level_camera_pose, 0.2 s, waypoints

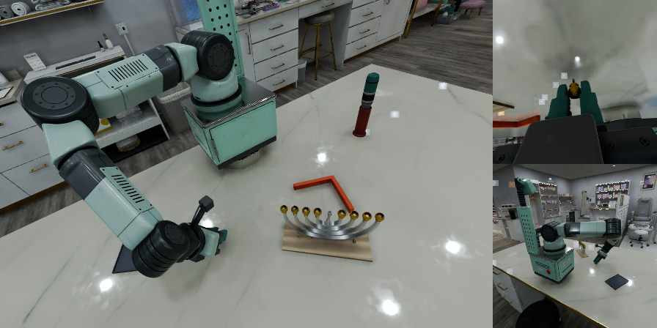R -156 534 304, 22 81 54, -93 0 38, 17. Camera 1330, -10 68 72, 99 15 0
R461633326522581554407500538017

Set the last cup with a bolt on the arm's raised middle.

R463626326522581555407500537014
